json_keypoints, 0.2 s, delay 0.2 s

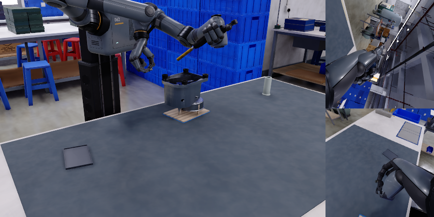R 462 -224 276, 44 23 -87, -18 -92 -34, 0, tips 17 39 107, 24 51 109, 6 44 67, -13 41 60. L 696 -172 494, -13 -67 73, -62 62 47, 0, tips 68 -95 79, 24 -33 67, 6 -30 60, -12 -28 54. Base. Camera 1235 -1138 613, -56 73 -39, 79 61 0
{"right": {"points": [408.9, -251.6, 380.3, 463.7, -214.4, 279.7, 460.1, -232.9, 272.9], "thumb": [17.4, 38.7, 106.9], "index": [24.3, 51.3, 108.7], "middle": [5.6, 44.1, 67.2], "ring": [-13.3, 41.2, 59.8]}, "left": {"points": [711.2, -91.4, 406.7, 689.8, -165.9, 498.7, 702.3, -178.4, 489.4], "thumb": [67.7, -95.0, 79.1], "index": [23.8, -32.6, 66.8], "middle": [5.6, -30.2, 60.4], "ring": [-12.3, -28.4, 53.8]}, "base": [0.0, 0.0, 0.000]}

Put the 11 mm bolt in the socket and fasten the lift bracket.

{"right": {"points": [441.5, -228.5, 406.6, 496.9, -183.2, 309.7, 496.6, -201.9, 302.8], "thumb": [19.2, 41.7, 105.9], "index": [24.4, 48.1, 106.3], "middle": [5.6, 44.1, 67.1], "ring": [-13.4, 41.1, 59.7]}, "left": {"points": [688.6, -108.2, 379.6, 682.6, -180.6, 475.6, 693.2, -193.5, 464.5], "thumb": [67.0, -95.0, 78.9], "index": [23.8, -35.1, 63.0], "middle": [5.6, -33.5, 58.3], "ring": [-12.3, -30.6, 49.5]}, "base": [0.0, -0.1, 0.000]}
